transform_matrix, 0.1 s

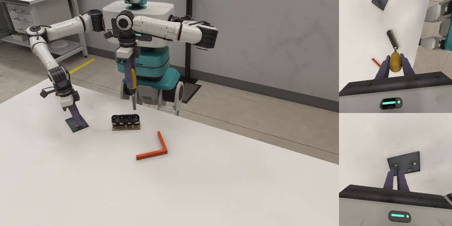R 475 -158 30, -8 11 -99, -85 -52 1, 12. L 402 102 244, 0 -1 -100, -100 -7 0, 36. Base. Camera 1291 561 799, -77 -25 -59, -30 95 -2
right matrix: 0.519 -0.852 -0.075 0.475 -0.845 -0.524 0.108 -0.158 -0.131 0.007 -0.991 0.030; gripper: 0.012
left matrix: 0.070 -0.998 0.001 0.402 -0.998 -0.070 -0.009 0.102 0.009 0.000 -1.000 0.244; gripper: 0.036
base: 0.000 0.000 0.000

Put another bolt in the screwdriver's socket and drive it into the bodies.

right matrix: 0.519 -0.852 -0.075 0.475 -0.845 -0.524 0.108 -0.158 -0.131 0.007 -0.991 0.029
left matrix: 0.070 -0.998 0.002 0.402 -0.997 -0.070 -0.012 0.102 0.012 -0.001 -1.000 0.245; gripper: 0.000
